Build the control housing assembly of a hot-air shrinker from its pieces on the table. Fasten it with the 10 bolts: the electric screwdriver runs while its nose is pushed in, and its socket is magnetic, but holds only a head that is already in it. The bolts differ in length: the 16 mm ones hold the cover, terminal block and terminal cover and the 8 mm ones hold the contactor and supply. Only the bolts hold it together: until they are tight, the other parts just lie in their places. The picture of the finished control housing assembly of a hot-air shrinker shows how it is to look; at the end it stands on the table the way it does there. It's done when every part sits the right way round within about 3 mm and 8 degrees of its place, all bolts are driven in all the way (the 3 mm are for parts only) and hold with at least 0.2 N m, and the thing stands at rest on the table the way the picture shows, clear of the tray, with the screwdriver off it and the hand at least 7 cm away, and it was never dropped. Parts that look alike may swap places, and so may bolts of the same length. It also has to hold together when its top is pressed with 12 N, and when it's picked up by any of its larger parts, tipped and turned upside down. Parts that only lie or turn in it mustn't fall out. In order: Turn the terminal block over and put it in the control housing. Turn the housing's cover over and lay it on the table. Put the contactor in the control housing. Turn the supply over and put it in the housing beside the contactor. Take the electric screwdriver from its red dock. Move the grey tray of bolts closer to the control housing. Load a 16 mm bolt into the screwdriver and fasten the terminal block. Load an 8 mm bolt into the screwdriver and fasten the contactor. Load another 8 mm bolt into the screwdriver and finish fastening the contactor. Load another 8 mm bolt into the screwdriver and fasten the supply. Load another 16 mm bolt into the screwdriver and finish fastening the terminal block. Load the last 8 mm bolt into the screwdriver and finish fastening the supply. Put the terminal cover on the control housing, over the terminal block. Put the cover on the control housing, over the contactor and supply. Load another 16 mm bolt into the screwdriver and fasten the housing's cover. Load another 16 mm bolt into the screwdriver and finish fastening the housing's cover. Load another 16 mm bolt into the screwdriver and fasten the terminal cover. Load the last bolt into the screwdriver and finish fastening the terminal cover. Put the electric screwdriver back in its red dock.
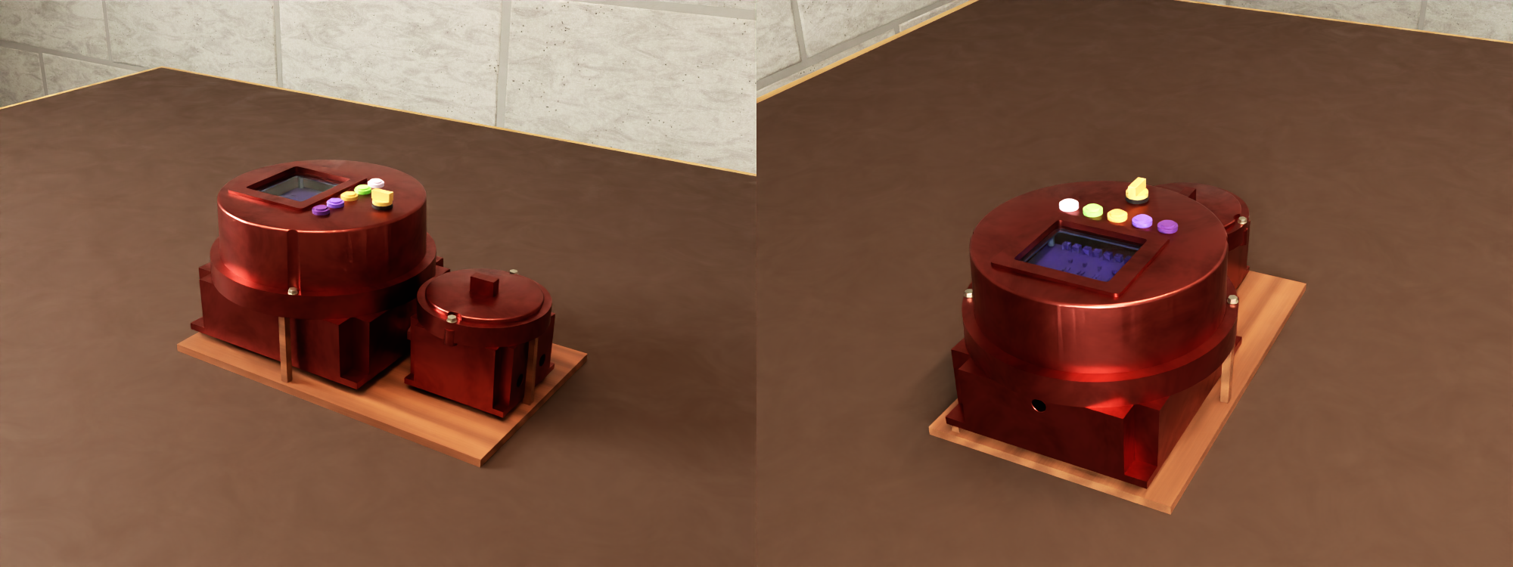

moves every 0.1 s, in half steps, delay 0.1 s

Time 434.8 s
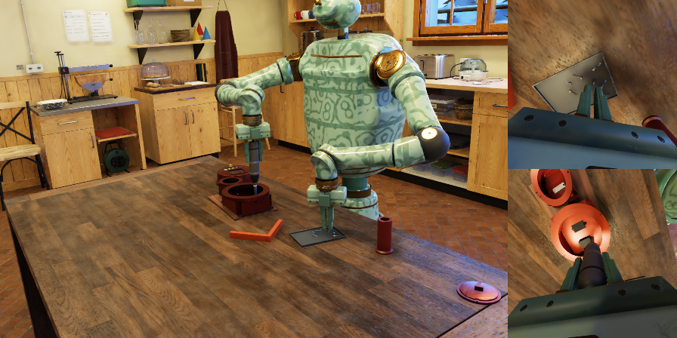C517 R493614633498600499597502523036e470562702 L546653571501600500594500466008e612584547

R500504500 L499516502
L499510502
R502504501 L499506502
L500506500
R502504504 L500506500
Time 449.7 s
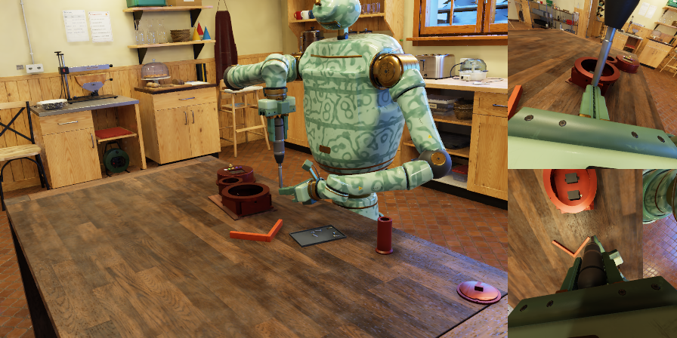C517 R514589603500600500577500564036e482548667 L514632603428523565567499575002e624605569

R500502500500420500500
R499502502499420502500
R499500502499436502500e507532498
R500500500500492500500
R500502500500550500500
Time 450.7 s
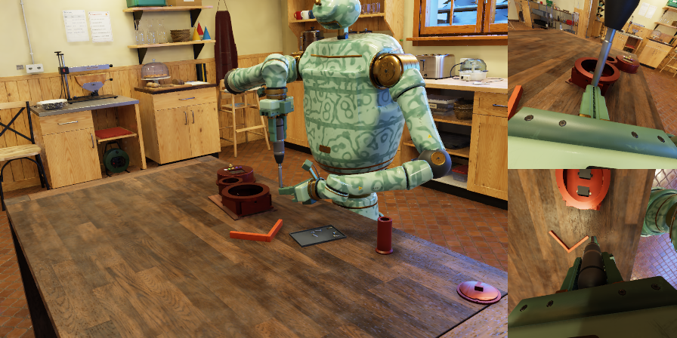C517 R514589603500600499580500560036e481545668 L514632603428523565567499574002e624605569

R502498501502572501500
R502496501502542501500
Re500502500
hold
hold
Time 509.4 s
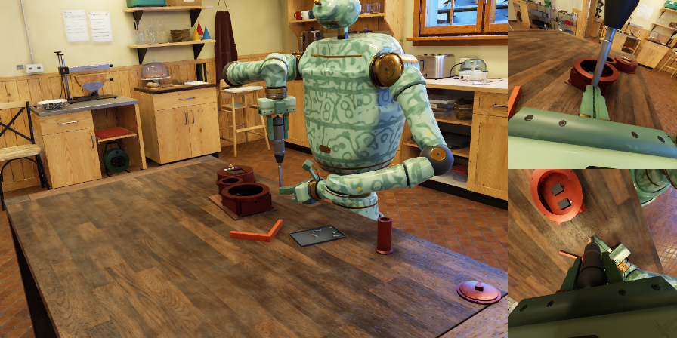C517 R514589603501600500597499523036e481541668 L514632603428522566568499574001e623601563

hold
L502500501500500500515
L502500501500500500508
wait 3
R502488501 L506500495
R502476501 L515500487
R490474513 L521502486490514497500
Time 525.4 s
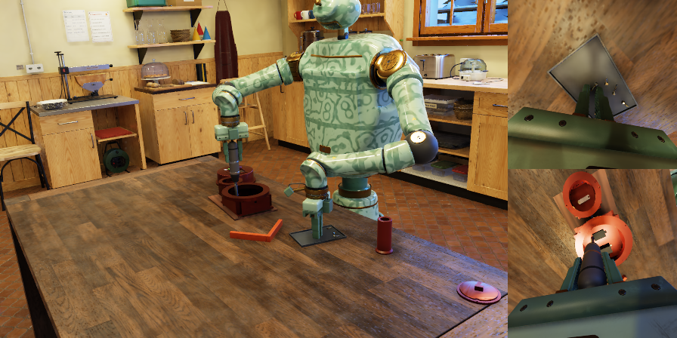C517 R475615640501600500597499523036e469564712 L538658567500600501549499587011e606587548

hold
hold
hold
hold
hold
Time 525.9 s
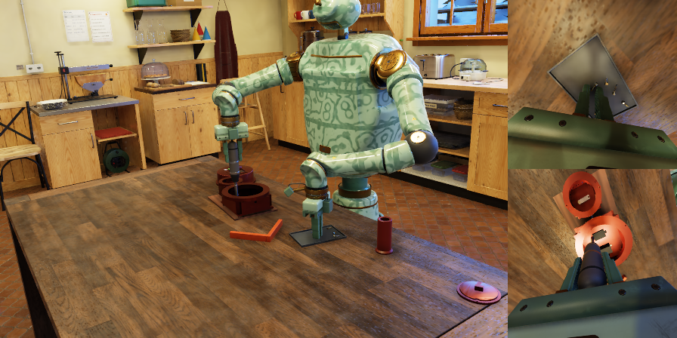C517 R475615640501600500597499523036e469564712 L538658567500600501549499587011e606587548

hold
R502504501
R502506501
hold
R503506500
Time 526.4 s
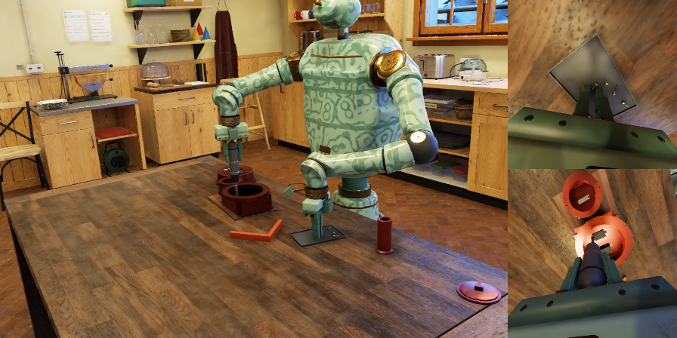C517 R475615640501600500597499523036e469564712 L538658567500600501549499587011e605587548

hold
hold
hold
R500504503
hold
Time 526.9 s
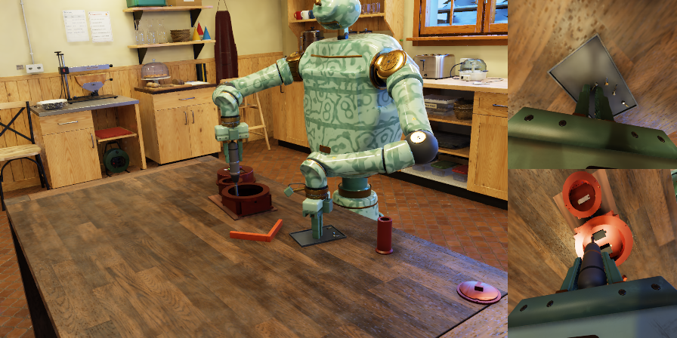C517 R476615640501600501597499523036e469564712 L538658567500600501549499587011e605587548

R499504502
hold
R500504500
R501504498
hold
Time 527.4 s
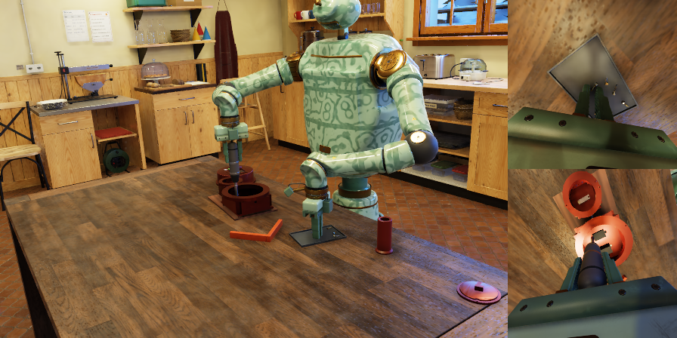C517 R475615640501600500597499523036e469564711 L538658567500600501549499587011e606587548

R502504501
hold
hold
hold
hold
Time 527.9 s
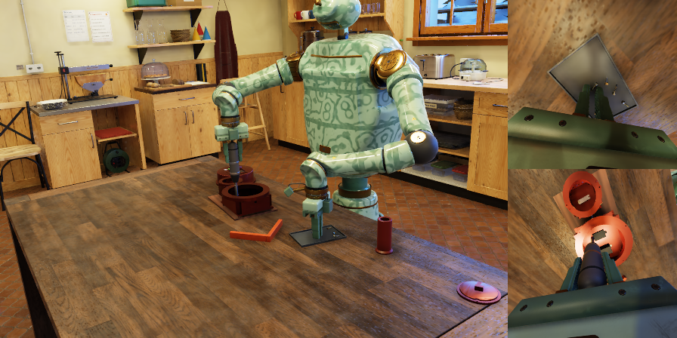C517 R476615640501600500597499524036e469564712 L538658567500600501549499587011e606587548

hold
hold
R500506500 L500500500
R500508500 L500498500
R502508501
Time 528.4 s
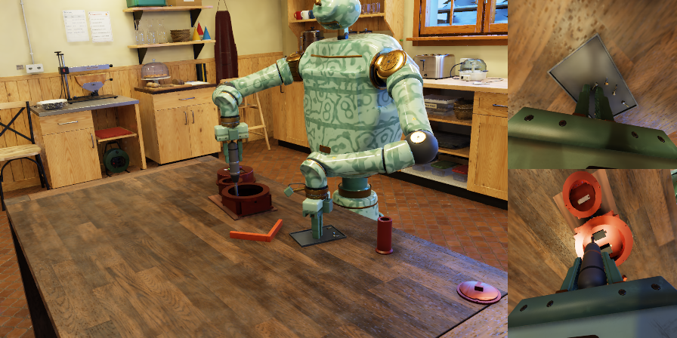C517 R475615640501600501597499523036e469564711 L538658567500600501549499587011e605587548

hold
hold
hold
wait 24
L499500502500500500489
hold
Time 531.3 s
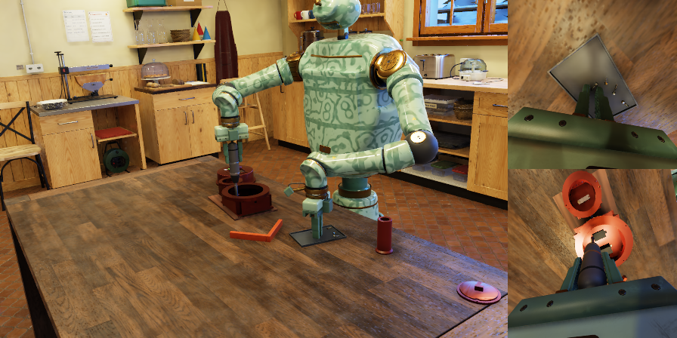C517 R475615640501600501597499523036e469564712 L538657567500600501549499587007e605587548

hold
hold
hold
hold
hold
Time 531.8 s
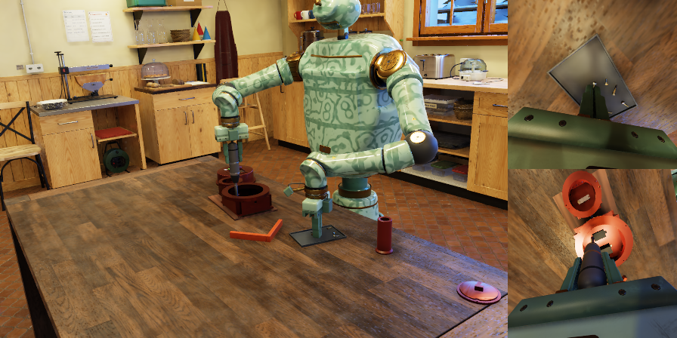C517 R475615640501600501597499523036e469564712 L538657568500600501549499587002e605587548

hold
hold
hold
hold
hold
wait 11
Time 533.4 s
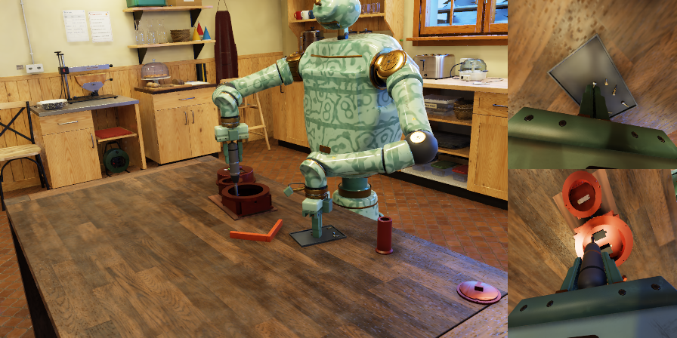C517 R475615640501600501597499523036e469564712 L538657568500600501549499587002e605587548

hold
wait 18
R502504501 L500496500
R502498501 L500486500
R502492501 L500474500500494500500
R500486500 L498470503500480500500e502496497
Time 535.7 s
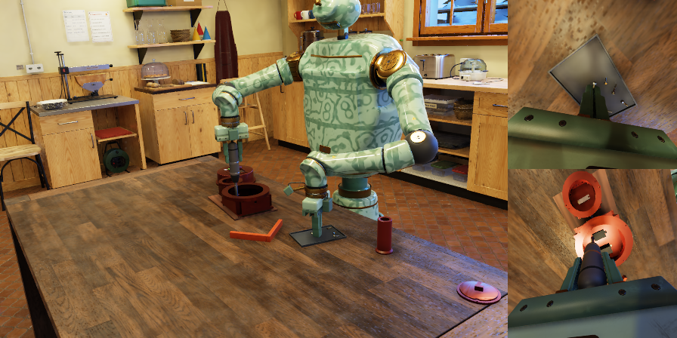C517 R475615640501600501597499523036e469563712 L538656567500600501548499587002e606586547

R499474502 L495472506500462500500
R497450500 L494478511500440500500
R498434499 L492482517500422500500
R500426497 L491484518500412500500
R502434494 L492486517500410500500
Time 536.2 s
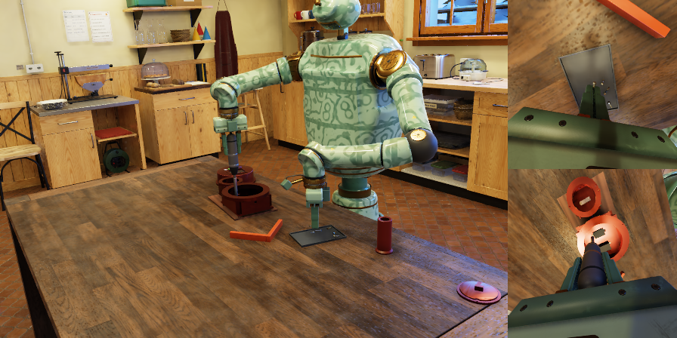C517 R475604640501600501597499523036e467554711 L536649570500600501499499600002e604585547

R509452492 L492486517500408500500
R515470487 L491484516500406500500
R518482483 L489484517500406500500
R519488482 L489484517500408500500
R519490482 L492486517500406500500
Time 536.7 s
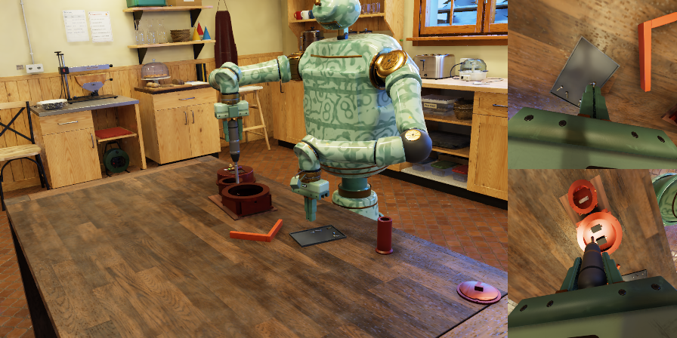C517 R478595636501600501597499523036e467548706 L533645575500600500423500564002e600585548

R521490483 L492488517501406498500
R522490484 L491488518501406498500e484504508
R522490484e503500480 L491488518500406500500
R521490483 L492488517498406499500
R521490483 L491490516500406500500
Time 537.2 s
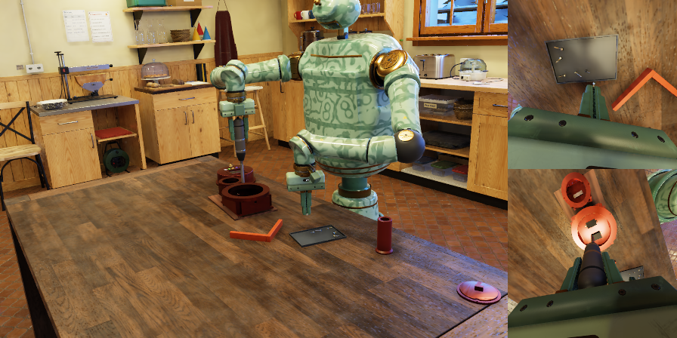C517 R483593632501600501597499523036e467547702 L531642579500600500400500491002e597586549

R521490483 L489490517500406500500
R522490481 L491490518500406500500
R521490483 L493490520500406500500
R521490483 L492492517500406500500
R521490483 L492494517501406498500e485500506
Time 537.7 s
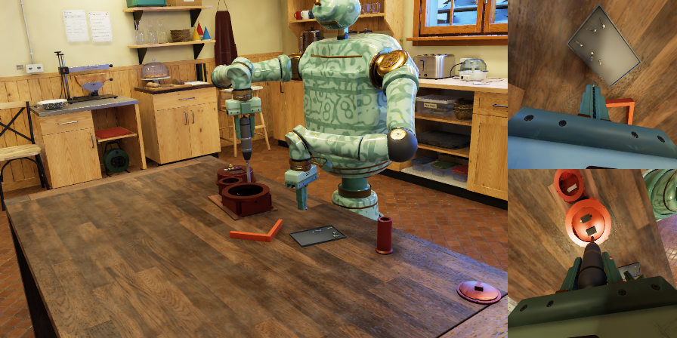C517 R489591627501600501597499523036e468545695 L528640584501600500451500413002e591584549

R521490483 L494494518502408497500
R521490483499500502500 L495494519503412490500
R521490483 L497496518508418483500
R519490482 L497496518511422476500
R518490483 L500496520513426473500
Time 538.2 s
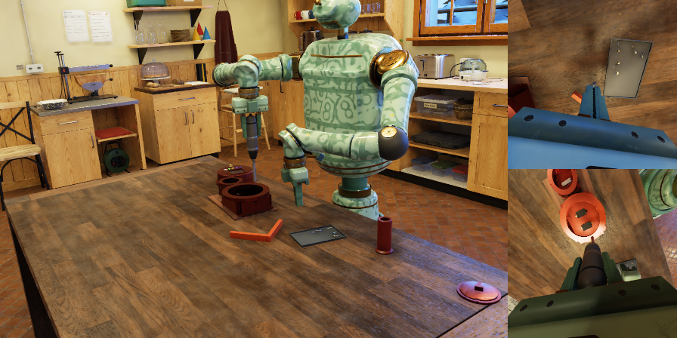C517 R494589622500600500597499523036e470543689 L526639588509599507531503405002e584582550

R519490485 L499494522519428472500
R522488484 L496494522523432473500e493500502
R522488484 L493494522528436476500
R521490483 L495494524531438479500
R519490485 L493492522536442482500
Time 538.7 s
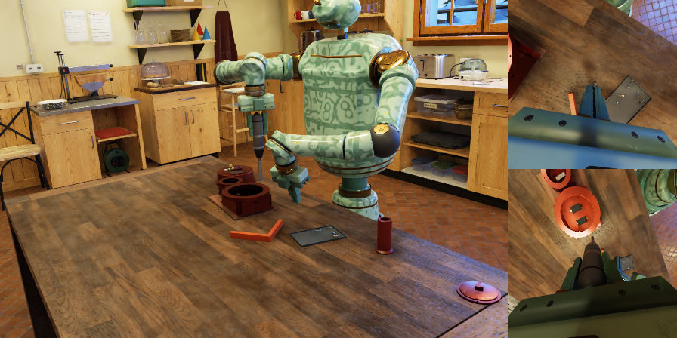C517 R498587618500600500597499523036e472541684 L525638593521592533579504439002e581581551

R519490485 L490492523541444486500
R519490485 L489492521541442489500
R519490485e510500480 L488492519542442492500
R521490483 L484494518542444497500
R521490483 L482494517543444503500
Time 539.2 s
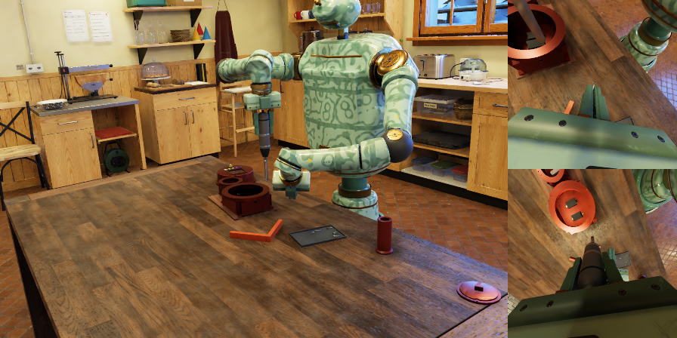C517 R504585613501600500597499523036e475540678 L522635599500567574600504496002e594588551

R521490483 L482492517542444507500e580544521
R521490483 L483490512542442514500
R521490483 L481490511541442519500
R519490485 L481490508538444519500
R519490485 L484490508534448518500
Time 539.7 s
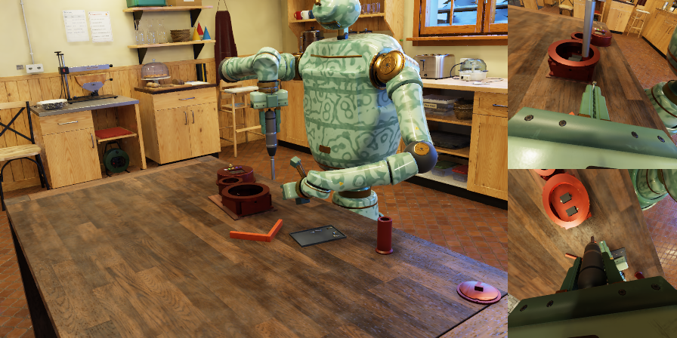C517 R509584608501600501597499523036e478537672 L516633602453533582587504549002e614599559

R519490485 L486492505529454517500
R519492485 L492494504521468511500
R515498487 L496496502512480507500
R509506492
R502512497 L500500503
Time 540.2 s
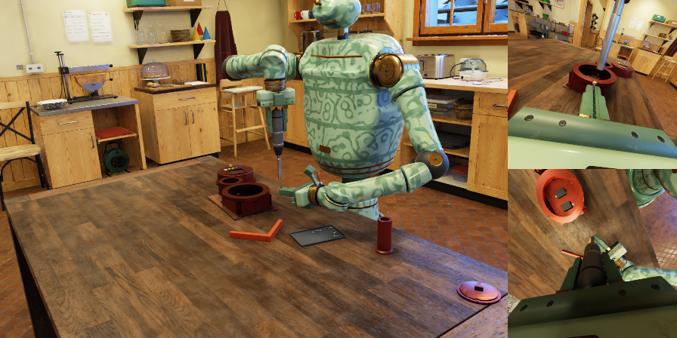C517 R514583603500600501597500523036e481537668 L514632603427511567568499574002e623606570

R502510501
R502508501
R502506501
R500504500 L502498501
R500500500
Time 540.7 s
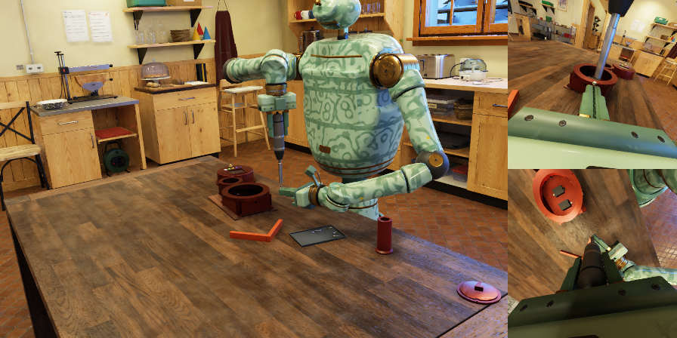C517 R514586603500600500597499523036e481539668 L514632603427511567568499574002e623606570

hold
hold
hold
L500498500
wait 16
R500500500
R501502498
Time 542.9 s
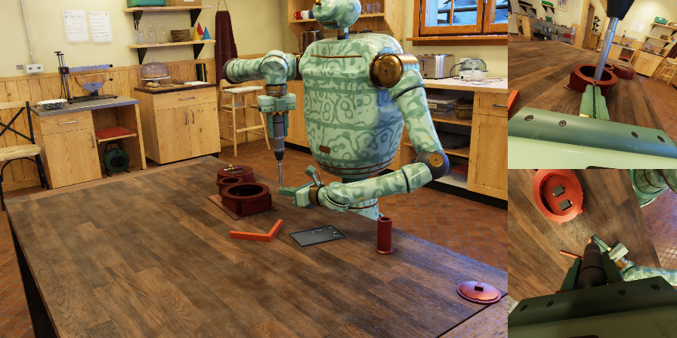C517 R514587603500600500597499523036e481539667 L514632603427511567568499574002e623606570

R501504498
hold
R502500501
R502500501
R502502501
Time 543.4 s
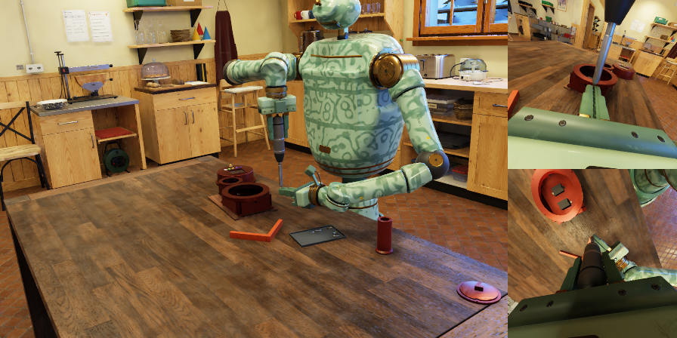C517 R514588603501600500597499523036e481540667 L514632603427511567568499574002e623606570

R502504501
R500504503499476502500
R499504502500444500500e501532498
R500502500500426500500
R501502498500420500500
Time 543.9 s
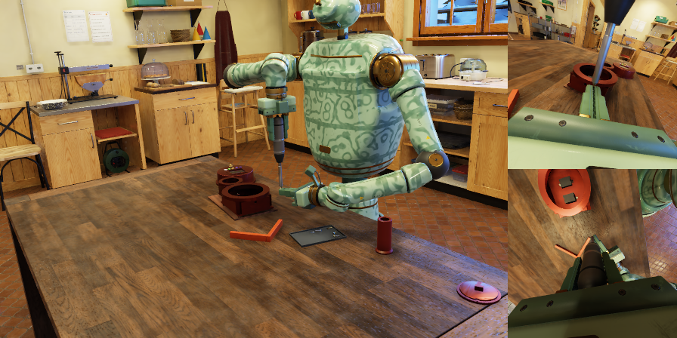C517 R514588603500600500584500554036e482545667 L514632603427512567568499574002e623606570

R503502500500420500500
R502502501500420500500e508538496
R500502500500420500500
R501502498500422500500
R503502500500466500500
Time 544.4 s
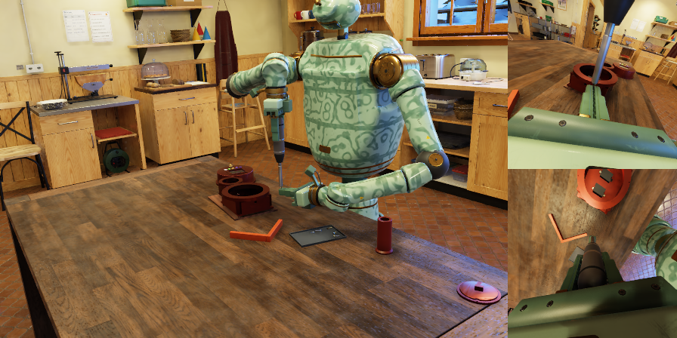C517 R514588603500600500527500596036e484552665 L514632603427511567568499574002e623606570

R502502501500530500500
R500502503500568500500e494482505
R500502503500578500500
R500502503500578500500
R500500503500578500500
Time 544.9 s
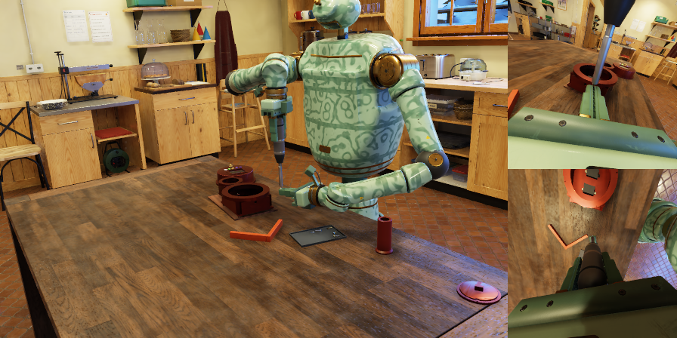C517 R514589603501600500572500570036e482547666 L514632603427511567568499574002e623606570

R500500503500578500500e495474504
R500498503500578500500
R500498503500554500500
R502496501502524501500
R502498501
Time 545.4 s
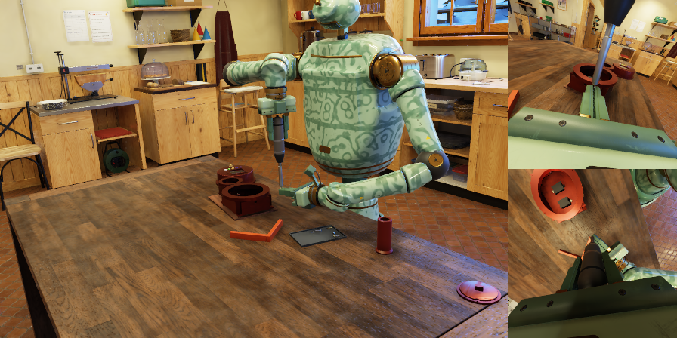C517 R514588603501600500597499523036e481541667 L514632603427511567568499574001e623606570

L502498501502498501500
R499500502500500500500
hold
hold
hold
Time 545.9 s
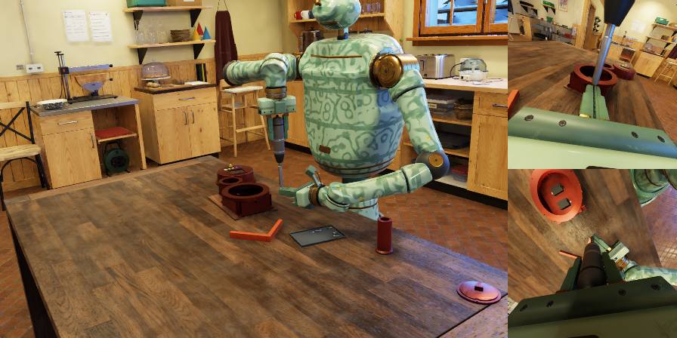C517 R514588603501600500597499522036e481541667 L514632603426511567567499574001e623606570

R502500501
R502502501499494502500
R500502500499466502500
R500500500500438500500
R500500500500424500500e506536495
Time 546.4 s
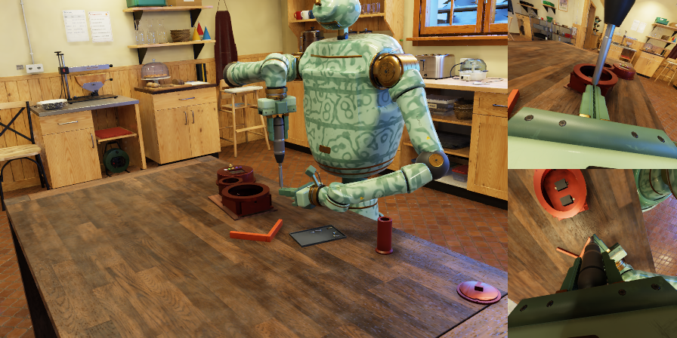C517 R514589603501600500589499545036e481543667 L514632603426511567567499574002e623606570

R500500500499420502500
R500500500499420502500
R500500500500422500500
R500498500500422500500
R503498500499432502500e509530494
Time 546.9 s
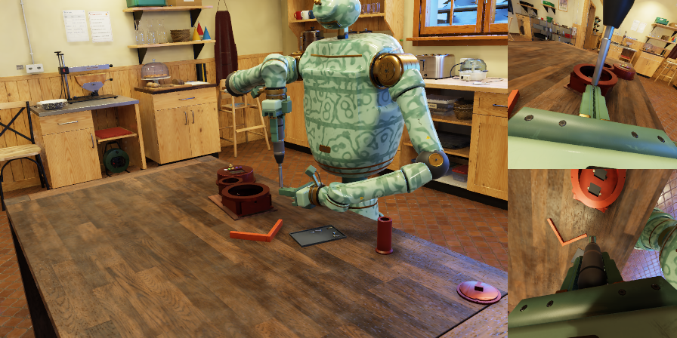C517 R514589603501600501535499594036e483551666 L514632603426511567567499574001e623606570

R502498501499486502500
R502498501500546500500
R499498502500574500500
R502498501500580500500e492472504 L500498500
R502498501499580502500
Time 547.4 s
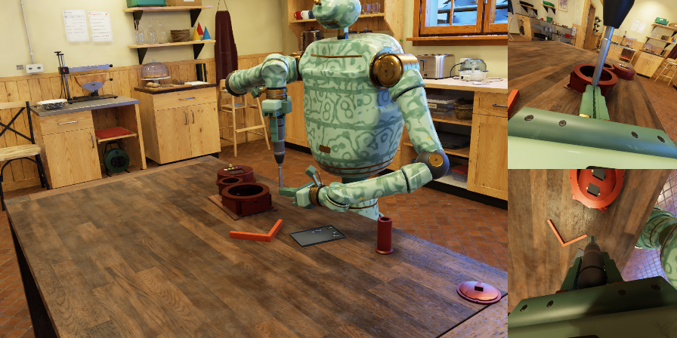C517 R514589603501600500564499577036e482548666 L514632603426511567567499574001e623606570

R502496501499578502500
R500494503500580500500
R500496503500574500500e498474503
R502496501500546500500
R502494501
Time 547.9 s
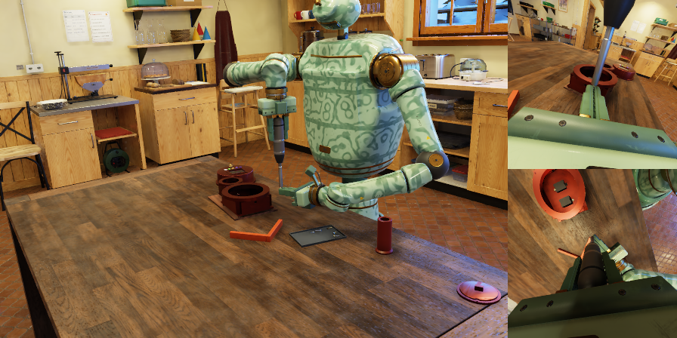C517 R514589603500600500597500523036e481541667 L514632603426510567567499574002e623606570

hold
hold
hold
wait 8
L502500501500500500514
L502502501498500499507
